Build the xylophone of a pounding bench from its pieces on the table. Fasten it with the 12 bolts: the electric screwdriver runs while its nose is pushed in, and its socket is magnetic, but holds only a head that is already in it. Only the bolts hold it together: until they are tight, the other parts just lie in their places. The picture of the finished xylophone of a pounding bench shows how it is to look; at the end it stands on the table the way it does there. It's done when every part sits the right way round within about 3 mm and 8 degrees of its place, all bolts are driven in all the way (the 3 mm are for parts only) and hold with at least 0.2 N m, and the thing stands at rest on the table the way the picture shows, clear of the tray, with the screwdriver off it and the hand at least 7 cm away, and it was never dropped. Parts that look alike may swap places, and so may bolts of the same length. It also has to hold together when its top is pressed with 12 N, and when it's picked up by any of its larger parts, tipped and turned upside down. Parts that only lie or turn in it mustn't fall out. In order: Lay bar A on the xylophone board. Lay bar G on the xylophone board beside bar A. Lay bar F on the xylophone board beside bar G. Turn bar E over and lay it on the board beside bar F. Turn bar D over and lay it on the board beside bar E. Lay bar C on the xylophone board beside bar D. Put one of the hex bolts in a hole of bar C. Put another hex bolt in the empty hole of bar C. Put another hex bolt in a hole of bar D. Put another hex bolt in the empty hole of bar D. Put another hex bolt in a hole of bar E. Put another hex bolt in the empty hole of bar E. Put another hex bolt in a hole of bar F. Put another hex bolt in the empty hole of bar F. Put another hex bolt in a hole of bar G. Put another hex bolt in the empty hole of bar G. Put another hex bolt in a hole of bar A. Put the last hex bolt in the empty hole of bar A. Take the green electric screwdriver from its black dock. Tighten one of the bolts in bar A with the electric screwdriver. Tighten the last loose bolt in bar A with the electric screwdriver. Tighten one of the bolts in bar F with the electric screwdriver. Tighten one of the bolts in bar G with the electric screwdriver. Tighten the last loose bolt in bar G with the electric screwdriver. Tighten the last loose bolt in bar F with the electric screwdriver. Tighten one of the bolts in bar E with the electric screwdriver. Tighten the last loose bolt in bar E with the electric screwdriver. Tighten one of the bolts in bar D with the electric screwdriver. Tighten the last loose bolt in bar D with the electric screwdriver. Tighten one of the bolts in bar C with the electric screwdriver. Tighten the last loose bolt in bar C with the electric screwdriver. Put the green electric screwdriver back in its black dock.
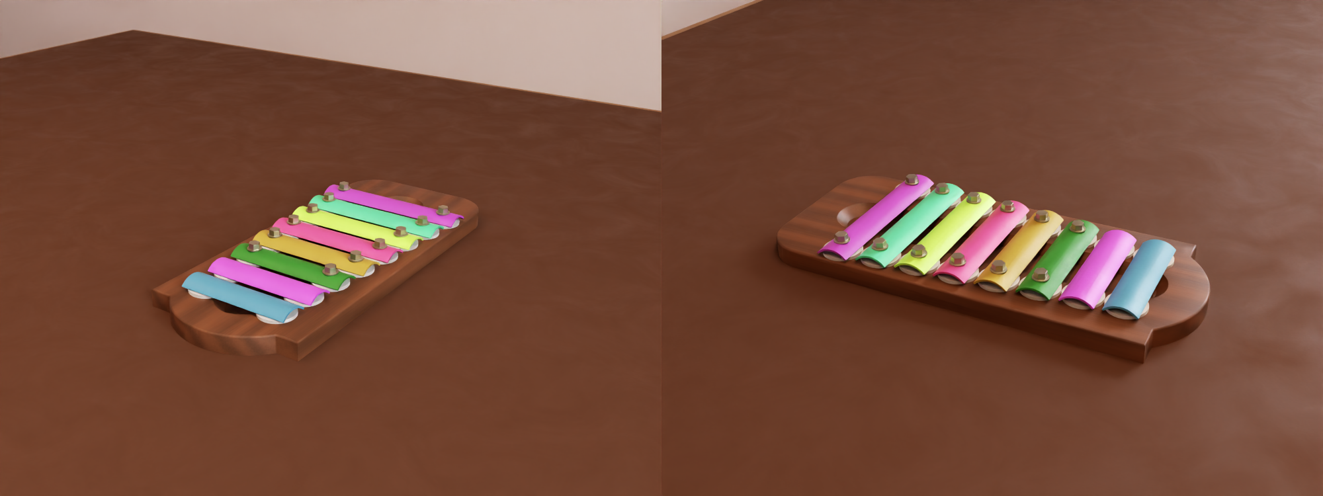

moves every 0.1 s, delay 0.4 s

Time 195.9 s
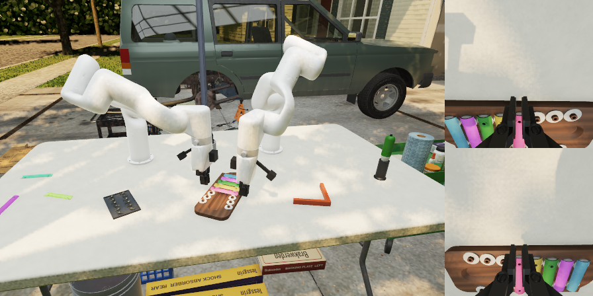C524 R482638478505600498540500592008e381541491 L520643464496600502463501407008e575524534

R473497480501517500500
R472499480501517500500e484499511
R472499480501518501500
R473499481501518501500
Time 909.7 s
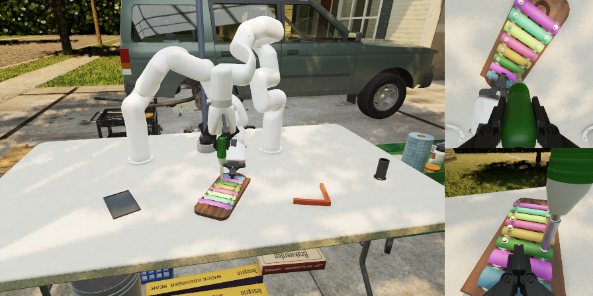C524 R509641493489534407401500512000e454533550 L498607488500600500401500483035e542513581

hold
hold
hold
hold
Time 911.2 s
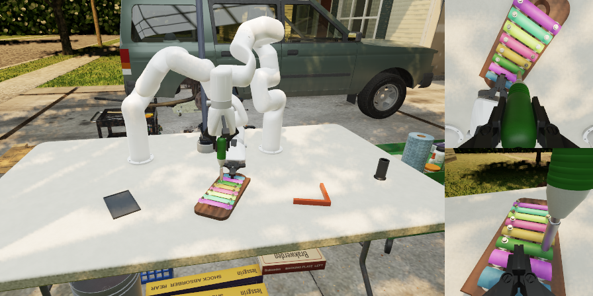C524 R509641493489534407401500512000e454533550 L498608488500600500401500483035e542512580

hold
L500505502
hold
hold
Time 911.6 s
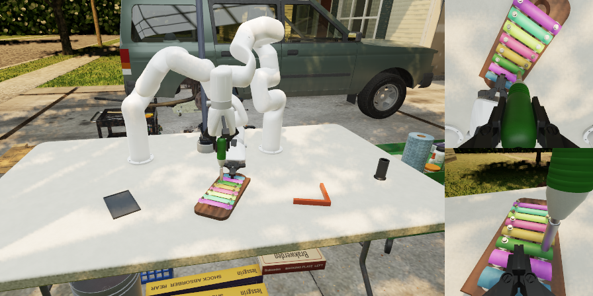C524 R509641493489534407401500512000e454533550 L498609488500600500401500483035e542512580

hold
L501505501
hold
L501505501
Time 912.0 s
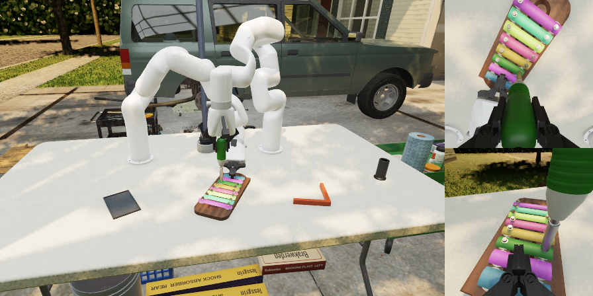C524 R509641493489534407401500512000e454533550 L498609488500600500401500483035e542512580

L500505502
hold
L500505502
hold
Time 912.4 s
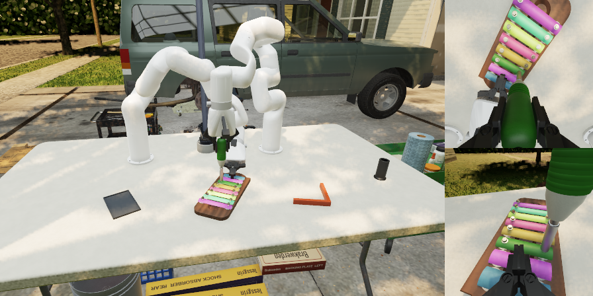C524 R509641493489534407401500512000e454533550 L498609488500600500401500483035e542512579

L501505501
hold
L501505501
hold
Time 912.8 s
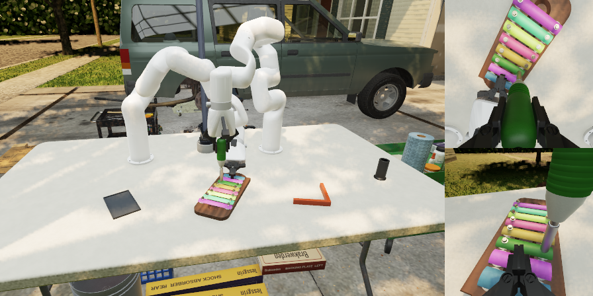C524 R509641493489534407401500512000e454533550 L498610488501600500401501483035e542512579

L500505502
hold
hold
L501505502500500500500
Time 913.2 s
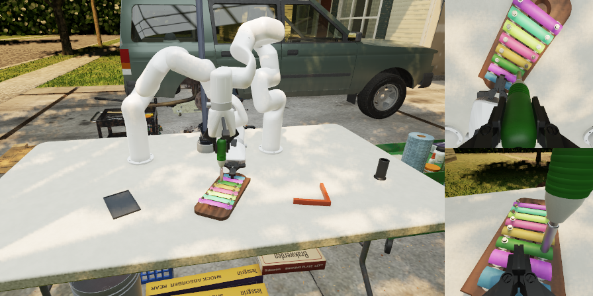C524 R509641493489534407401500512000e454533550 L498610488500600500401500483035e542512579

hold
Le536492476
hold
L502508500
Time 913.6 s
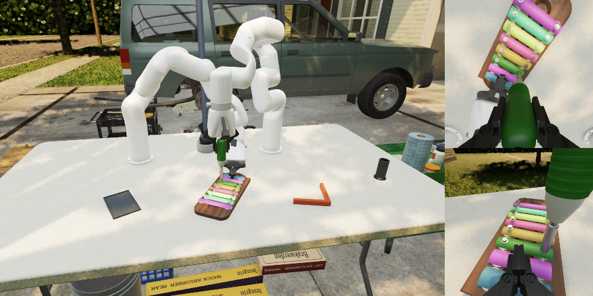C524 R509641493489534407401500512000e454533550 L498610488500600500401500483035e542512579

R499505500
L500505502
hold
hold
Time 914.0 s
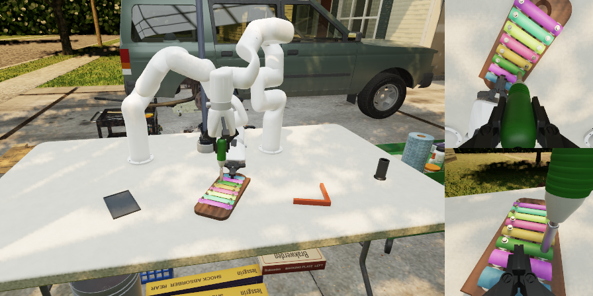C524 R509641493489534407401500512000e454533550 L498610488501600499402501482035e551510574

hold
hold
hold
hold
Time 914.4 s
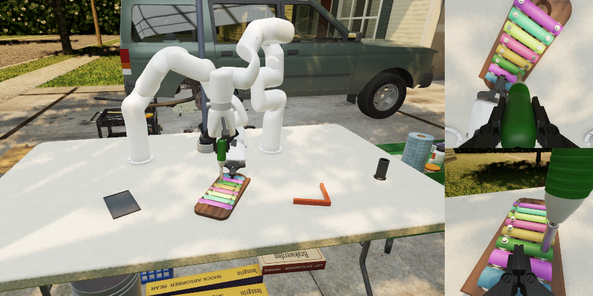C524 R509641493489534407401500512000e454533550 L498610488501600499401501483035e551510573

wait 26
L500503502
L500500501
L500497501
L501494502
L500490502
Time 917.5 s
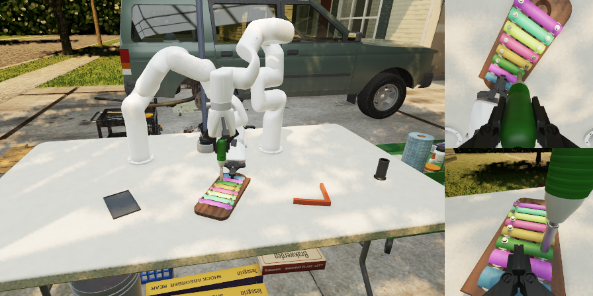C524 R509641493489534407401500512000e454533550 L498610488501600499401501483035e551510573

L499486500
L497487495
L493492487
L491497484
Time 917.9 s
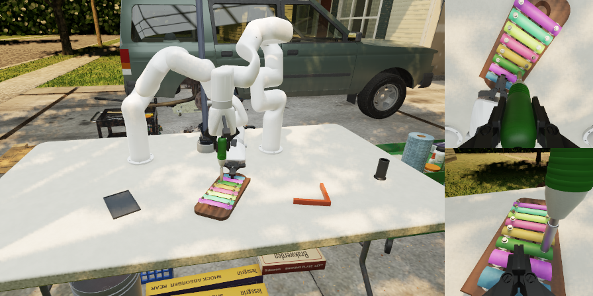C524 R509641493489534407401500512000e454533550 L499608488500600499401500483035e550511575

L493498485
L494499490
hold
hold
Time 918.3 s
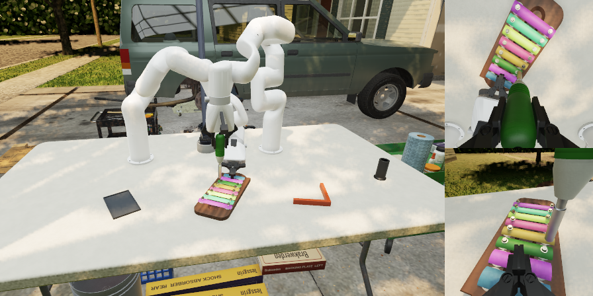C524 R509641493489534407401500512000e454533550 L496604485501600500401501483035e552510572

hold
hold
hold
hold
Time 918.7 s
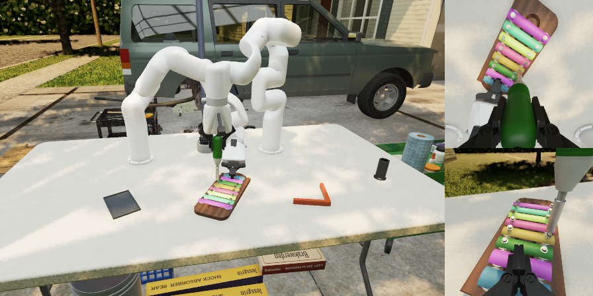C524 R509641493489534407401500512000e454533550 L494604482500600500401500483035e556511563

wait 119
L499499500
L495499502
L490500505499500500500
L486503507499500499500
L487507506499500499500
L493510502
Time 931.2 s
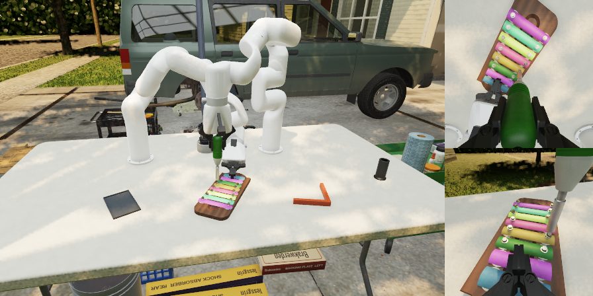C524 R509641493489534407401500512000e454533550 L494604482500600500401500483035e556511564

L498511500
L502509500
L502505500
L502501499
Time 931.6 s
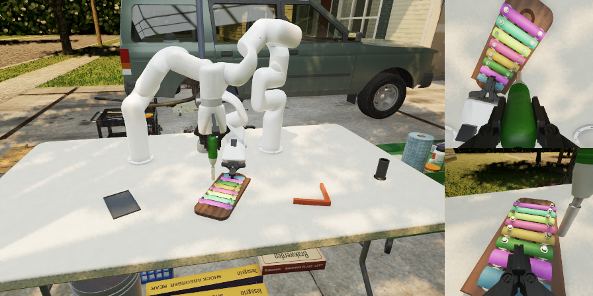C524 R509641493489534407401500512000e454533550 L490606484502600499401501483035e557511561

L502499498
hold
hold
hold
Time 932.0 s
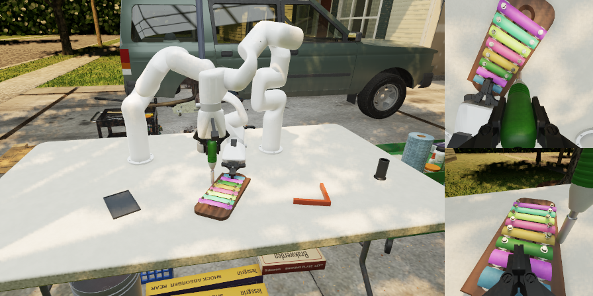C524 R509641493489534407401500512000e454533550 L489610484501600498401501483035e557512559

hold
hold
hold
hold
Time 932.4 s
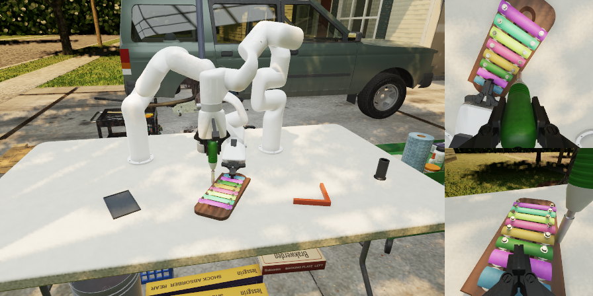C524 R509641493489534407401500512000e454533550 L490610484501600499401501483035e558512559

hold
hold
hold
hold
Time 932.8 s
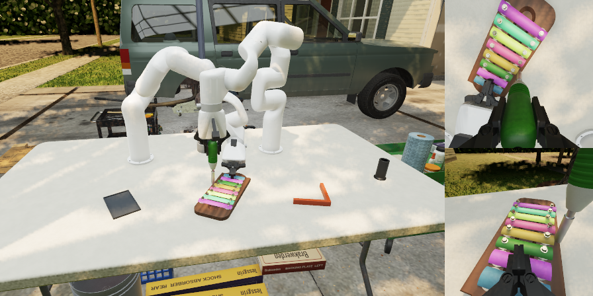C524 R509641493489534407401500512000e454533550 L490610484501600498401501483035e558512559

hold
hold
hold
hold
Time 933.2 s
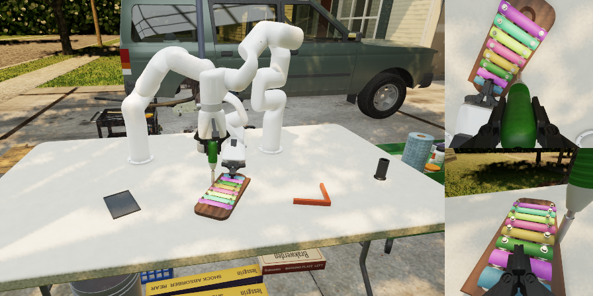C524 R509641493489534407401500512000e454533550 L490610484501600498401501483035e558512559

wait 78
L499499500
L496499501
L493499500
L492499494
L493499488
L495500486
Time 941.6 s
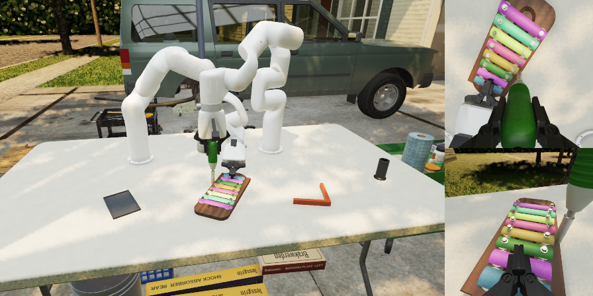C524 R509641493489534407401500512000e454533550 L490610484501600498401501483035e558512558

L496500487
L499499491
L501499496
L501499499
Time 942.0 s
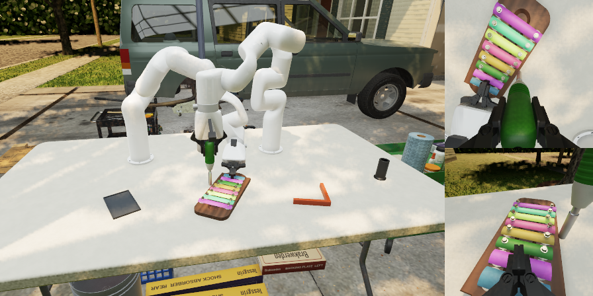C524 R509641493489534407401500512000e454533550 L487610481501600499401501483035e559514552

hold
hold
hold
hold
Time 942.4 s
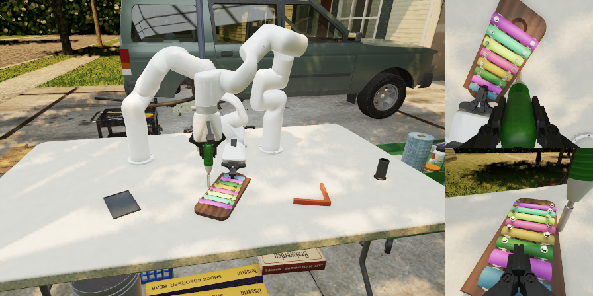C524 R509641493489534407401500512000e454533550 L486610477501600498401501483035e560515548

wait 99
L501499500500500499500
hold
hold
hold
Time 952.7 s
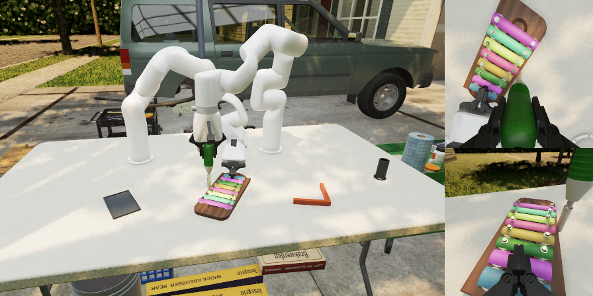C524 R509641493489534407401500512000e454533550 L486610477501600498401501483035e560515548

hold
hold
hold
hold
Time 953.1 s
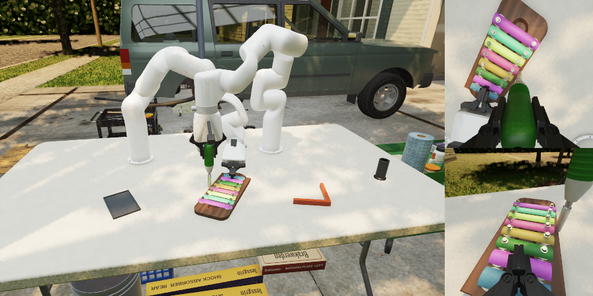C524 R509641493489534407401500512000e454533550 L487610477502600498401502483035e560515548

hold
hold
hold
hold
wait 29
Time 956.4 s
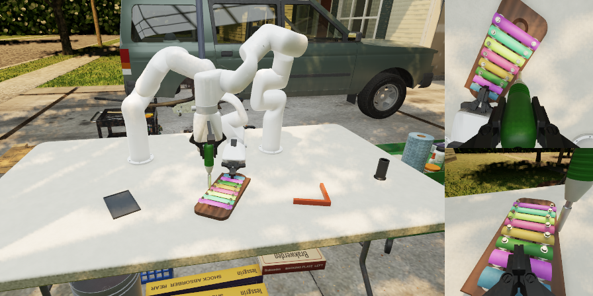C524 R509641493489534407401500512000e454533550 L486610477502600498401502483035e560515548

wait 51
L500498500
L499496500
L498492500
L498488500
L500485500e502498504
L507489498
